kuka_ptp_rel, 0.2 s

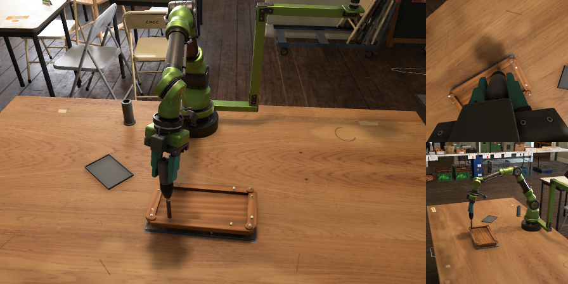R joints 8 25 9 81 -31 72 7, 511 -29 214, 23 -9 -97, -39 -92 0, 35. Camera 1166 121 830, -79 -4 -61, -6 100 1

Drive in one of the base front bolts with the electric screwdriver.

PTP_REL {A1 0.00, A2 0.07, A3 -0.01, A4 0.00, A5 0.01, A6 -0.08, A7 0.03}
GRIP(24.7)
